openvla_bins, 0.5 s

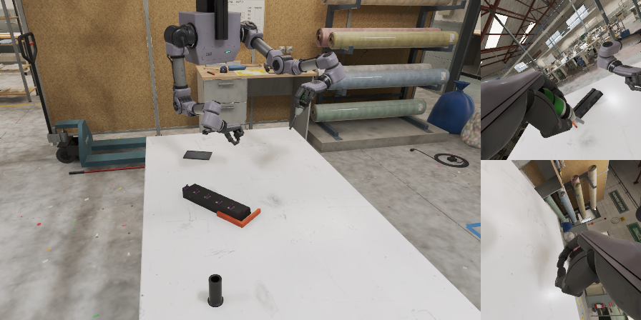R -7 -85 1705, 51 79 35, 44 -58 68, 0, tips 15 40 108, 21 51 110, 5 44 67, -12 41 59, -27 39 54. L 265 -241 1487, -39 90 20, 75 18 63, 29, tips 15 -20 124, 22 -64 125, 5 -64 124, -12 -43 56, -28 -40 51. Base. Camera 831, 2 -89 -45

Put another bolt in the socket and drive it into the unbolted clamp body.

189 128 76 118 133 91 1 128 128 128 128 128 128 128 128 128 128 128 128 128 128 128 128 128 128 128 128 128 36 128 128 128 128 128 128 128 128 128 128 128 128 128 128 128 128 128 128
